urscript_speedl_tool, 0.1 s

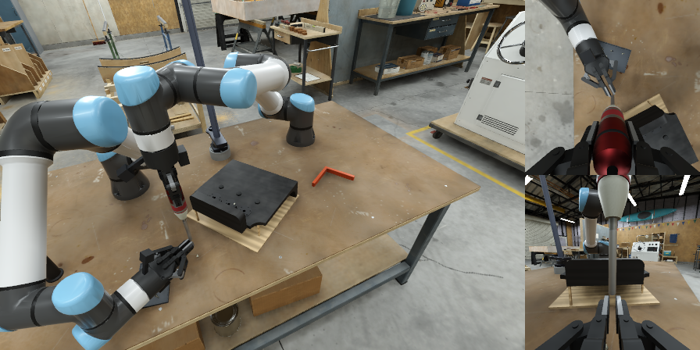R -257 629 458, 58 0 81, 81 0 -58, 8. L -241 432 478, -1 100 0, -47 -1 88, 37. Camera 724, -3 63 78, 100 5 0

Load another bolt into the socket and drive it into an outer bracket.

speedl(in_tool([-0.023, -0.004, -0.053, 0.00, 0.00, 0.00]), a=5) # right
rq_move(228) # right
speedl(in_tool([0.000, 0.000, 0.000, 0.00, 0.00, 0.00]), a=5) # left
rq_move(174) # left
